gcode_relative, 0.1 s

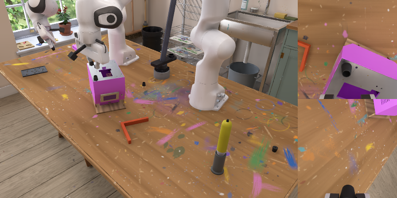R 466 -444 190, 1 64 -77, 50 66 55, 19. L 502 66 261, 0 0 -100, 0 -100 0, 30. Camera 1031 974 735, -58 -61 -54, -73 69 0

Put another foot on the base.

T1 G91 G1 X3.4 Y22.9 Z6.7 A2.4 B0.2 C0.0 S0.4
